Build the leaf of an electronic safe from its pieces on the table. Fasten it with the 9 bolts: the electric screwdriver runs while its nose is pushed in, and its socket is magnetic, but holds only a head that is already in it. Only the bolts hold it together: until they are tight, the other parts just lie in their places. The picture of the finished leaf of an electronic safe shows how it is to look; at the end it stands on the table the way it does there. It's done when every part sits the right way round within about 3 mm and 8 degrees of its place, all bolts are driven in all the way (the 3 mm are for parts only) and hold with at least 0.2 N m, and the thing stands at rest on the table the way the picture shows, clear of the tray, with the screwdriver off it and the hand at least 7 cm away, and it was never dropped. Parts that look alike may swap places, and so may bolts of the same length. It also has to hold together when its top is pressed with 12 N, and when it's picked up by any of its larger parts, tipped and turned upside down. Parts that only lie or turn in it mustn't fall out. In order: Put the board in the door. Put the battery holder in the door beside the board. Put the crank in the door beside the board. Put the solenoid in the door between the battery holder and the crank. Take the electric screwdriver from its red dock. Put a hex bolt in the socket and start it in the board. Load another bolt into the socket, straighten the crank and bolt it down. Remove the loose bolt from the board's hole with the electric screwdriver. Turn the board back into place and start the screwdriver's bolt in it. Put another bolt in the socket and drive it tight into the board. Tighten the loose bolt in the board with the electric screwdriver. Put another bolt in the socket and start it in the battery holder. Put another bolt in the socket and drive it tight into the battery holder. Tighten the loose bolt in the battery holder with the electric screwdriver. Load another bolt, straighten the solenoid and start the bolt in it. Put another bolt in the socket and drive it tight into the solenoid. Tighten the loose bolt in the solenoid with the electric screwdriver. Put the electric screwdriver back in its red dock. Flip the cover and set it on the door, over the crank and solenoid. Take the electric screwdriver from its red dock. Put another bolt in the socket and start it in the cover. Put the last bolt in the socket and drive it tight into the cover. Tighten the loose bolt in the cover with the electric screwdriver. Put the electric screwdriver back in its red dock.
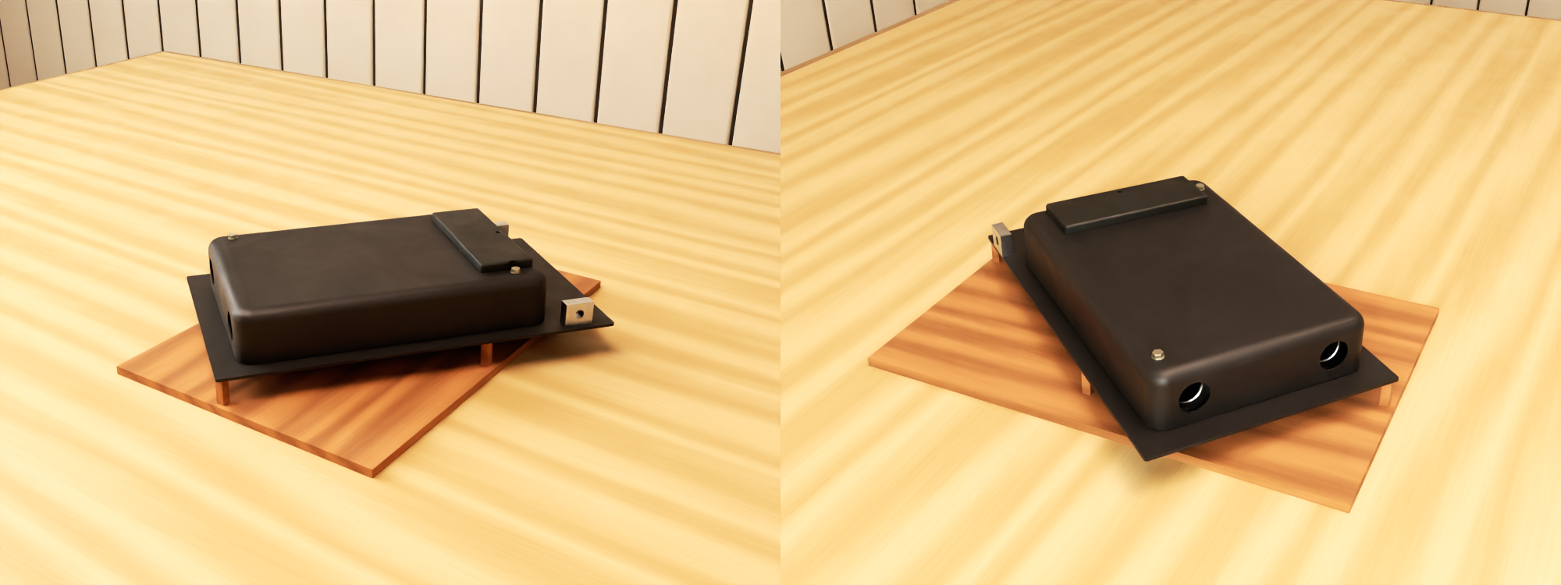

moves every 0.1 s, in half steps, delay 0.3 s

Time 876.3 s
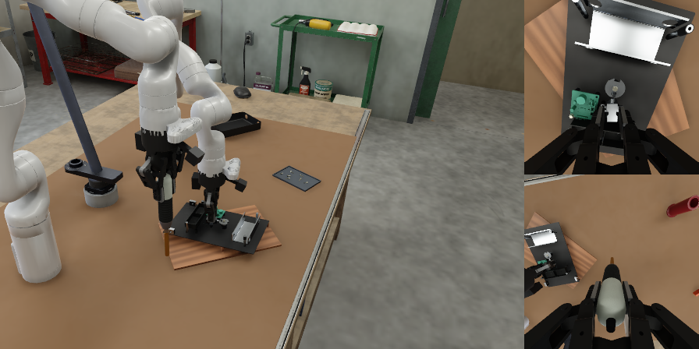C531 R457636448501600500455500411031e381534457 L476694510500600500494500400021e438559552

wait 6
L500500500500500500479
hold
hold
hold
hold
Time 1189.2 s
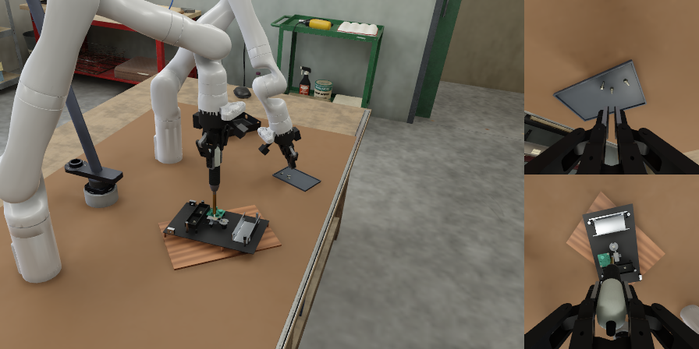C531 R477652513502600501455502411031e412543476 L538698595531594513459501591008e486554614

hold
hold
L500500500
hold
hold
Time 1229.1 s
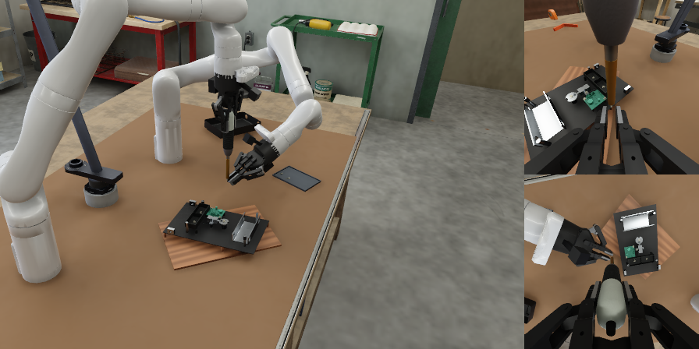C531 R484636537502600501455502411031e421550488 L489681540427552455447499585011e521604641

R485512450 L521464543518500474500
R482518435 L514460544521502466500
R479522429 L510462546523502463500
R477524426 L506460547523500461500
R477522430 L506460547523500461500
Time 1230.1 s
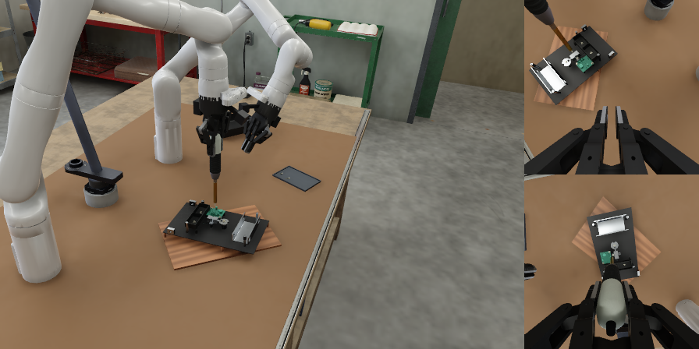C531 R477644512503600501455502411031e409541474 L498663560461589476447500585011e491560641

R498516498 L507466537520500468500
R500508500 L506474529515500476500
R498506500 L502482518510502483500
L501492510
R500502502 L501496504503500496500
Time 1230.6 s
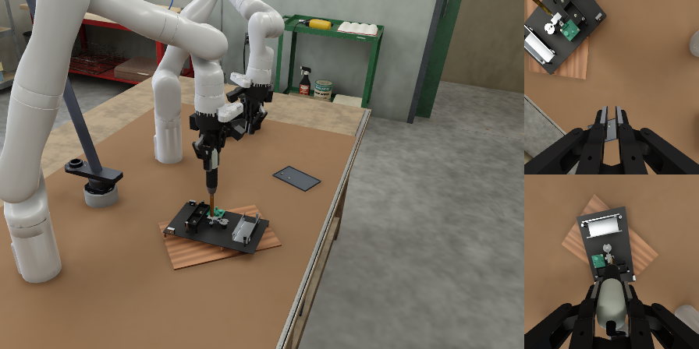C531 R475651508502600501455502411031e409541473 L499653572493600495447500585011e462542634

hold
L498500500500500500500
hold
hold
hold
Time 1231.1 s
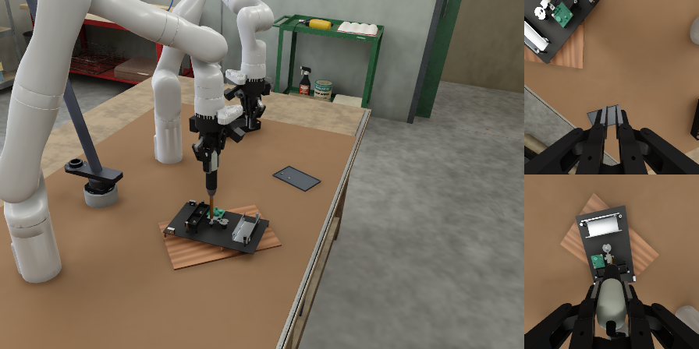C531 R475652508502600501455501411031e410541473 L500650575501600500448500585011e455539631

hold
hold
hold
hold
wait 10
R500500498
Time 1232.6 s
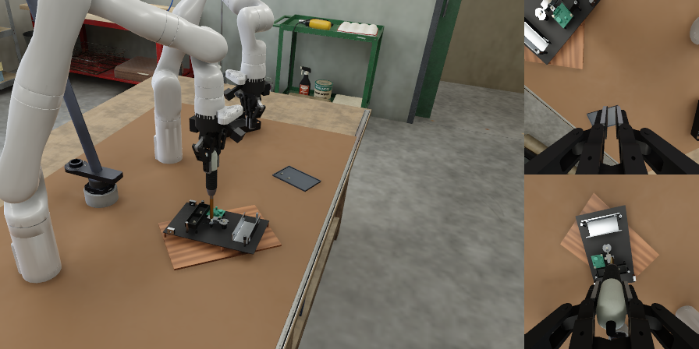C531 R475652508502600501455502411031e410541473 L500650575501600500448500585011e455539632

R498502498
hold
R500502500
R500502500
R500504500
R500504500
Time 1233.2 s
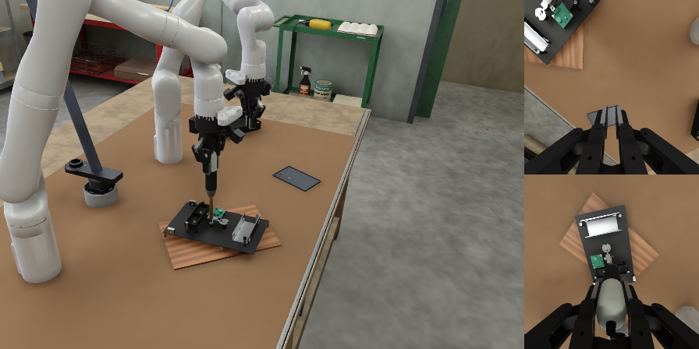C531 R475653508502600501455502411031e410541473 L500650575501600500448500585011e455539632

R500504500
R500498500
hold
hold
R500498500
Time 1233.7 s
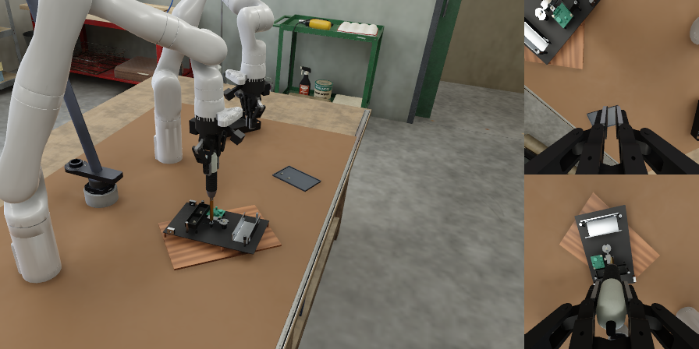C531 R475654508502600501455502411031e410542473 L500650575501600500448500585011e455539632

hold
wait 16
R500494500
hold
R500494502
R498498502
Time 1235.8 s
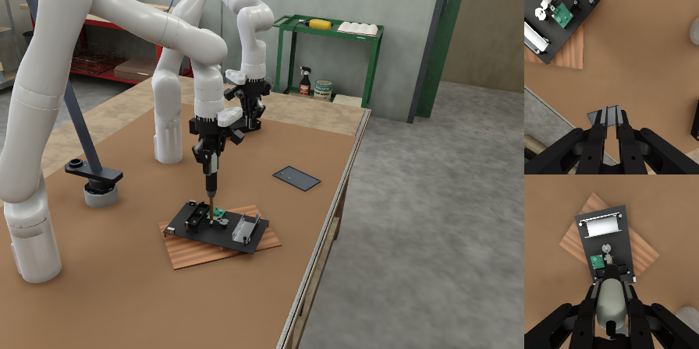C531 R475654508502600501455502411031e410542473 L500650575501600500448500585011e455539632

R500500502500498500500
R500502500
R500504500
R500504498
R500504500
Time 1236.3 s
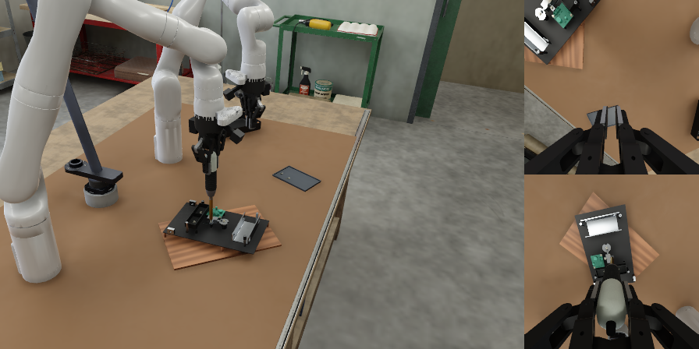C531 R475653508502600501456502410031e410541473 L500650575501600500448500585011e455539632

hold
R498502500
R500502500
R500504500
R500504500
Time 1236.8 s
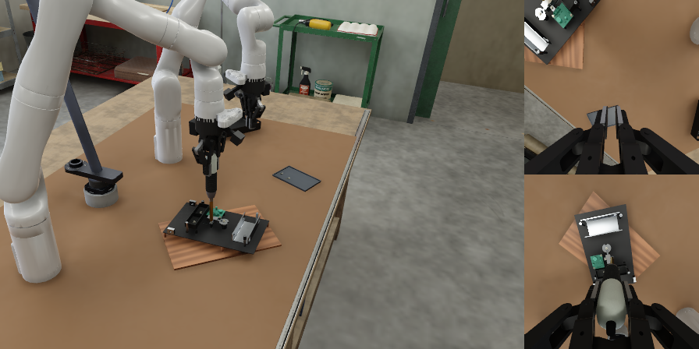C531 R475654508502600501456501410031e410542473 L500650575501600500448500585011e455539632

hold
R500498500
hold
hold
hold
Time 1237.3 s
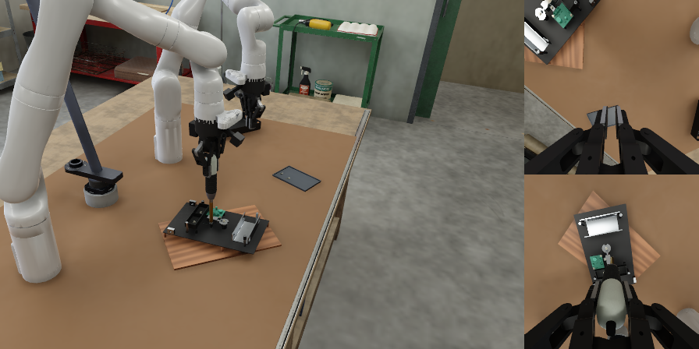C531 R475655508502600500456501410031e411542474 L500650575501600500448500585011e455539632

hold
hold
hold
hold
hold
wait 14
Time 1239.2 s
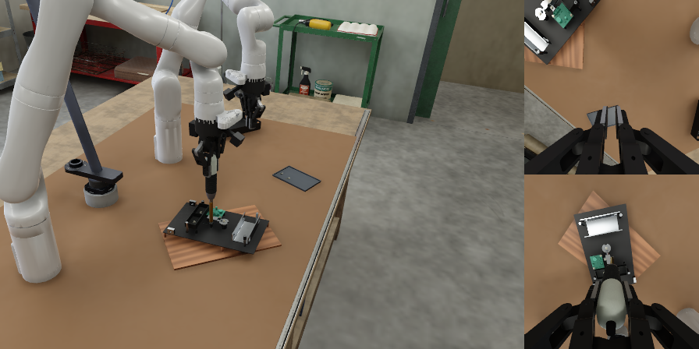C531 R475655508502600501456501410031e411542474 L500650575501600500448500585011e455539632

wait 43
R500502500
R500504500
R500506500
R500508500
R498510500
hold
hold
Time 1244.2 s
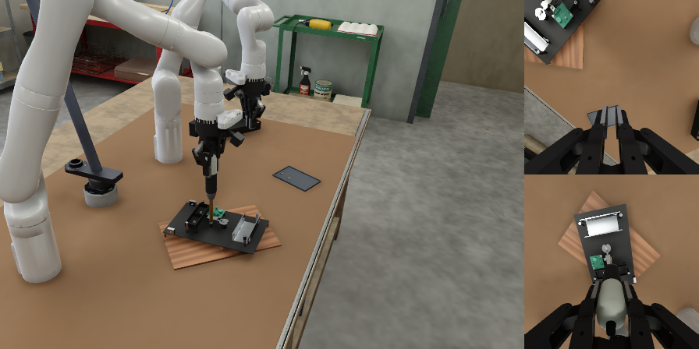C531 R475655508502600500456501410031e411542474 L500650575501600500448500585011e455539632

R500508500
hold
hold
R498510500
hold
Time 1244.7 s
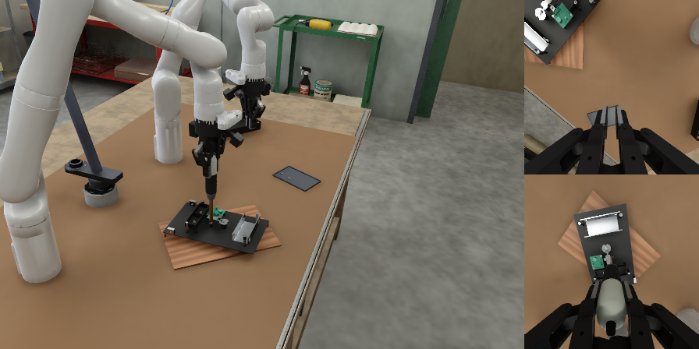C531 R475656508502600500456501410031e411542474 L500650575501600500448500585011e455539632

hold
hold
R498510500
hold
hold
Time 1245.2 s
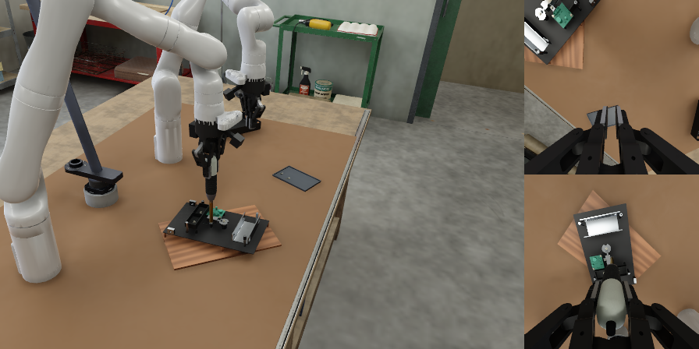C531 R475656508502600500456501410031e411542474 L500650575501600500448500585011e455539632

hold
hold
hold
R498506500
R500502500
